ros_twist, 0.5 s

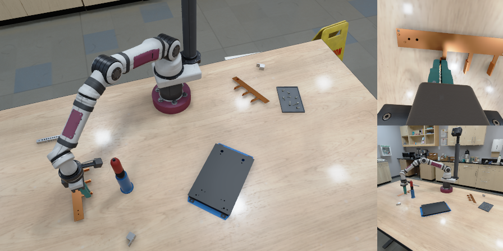R 351 -397 23, 3 0 -100, -100 -4 -3, 2. Camera 839 -153 972, -57 15 -81, 29 96 -2

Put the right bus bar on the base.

twist: {linear: {x: 0.000, y: -0.002, z: 0.021}, angular: {x: 0.00, y: -0.01, z: 0.00}}
gripper: {position: 0.000}
